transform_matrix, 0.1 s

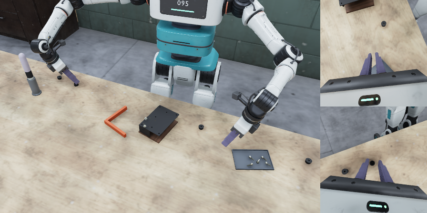R 309 -516 42, -34 25 -91, 60 80 0, 36. L 527 287 72, -3 -34 -94, -94 34 -9, 14. Base. Camera 1271 244 918, -70 -22 -68, -29 96 -1
right matrix: -0.725 0.598 -0.342 0.309 0.541 0.802 0.253 -0.516 0.425 -0.001 -0.905 0.042; gripper: 0.036
left matrix: -0.346 -0.938 -0.029 0.527 -0.880 0.336 -0.335 0.287 0.324 -0.091 -0.942 0.072; gripper: 0.014
base: 0.000 0.000 0.000

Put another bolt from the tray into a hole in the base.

left matrix: -0.383 -0.924 -0.019 0.533 -0.904 0.379 -0.197 0.340 0.189 -0.058 -0.980 0.067
